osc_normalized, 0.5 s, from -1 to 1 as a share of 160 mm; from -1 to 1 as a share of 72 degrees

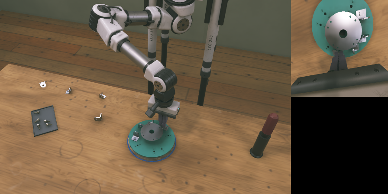R 665 57 55, -1 0 -100, -11 -99 0, 2. Base. Camera 1332 214 869, -68 -23 -70, -31 95 -1

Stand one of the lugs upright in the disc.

[0.014, -0.013, -0.042, 0.000, 0.000, 0.000, 1.00, 0.000, 0.000, 0.000]
